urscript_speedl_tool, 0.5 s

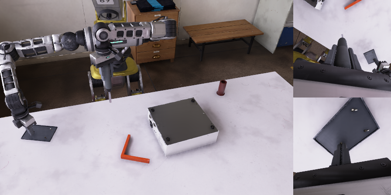R -566 923 818, 3 100 3, 81 -1 -58, 2. L -173 640 897, 0 100 1, -77 0 -64, 30. Base. Camera 1710, 0 65 76, 100 0 0

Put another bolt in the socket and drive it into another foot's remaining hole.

speedl(in_tool([0.145, 0.133, -0.028, -0.20, 0.65, 0.17]), a=5) # right
rq_move(255) # right
speedl(in_tool([0.000, 0.000, 0.000, 0.00, 0.00, 0.00]), a=5) # left
rq_move(255) # left
set_base([0.000, 0.000, 0.000])
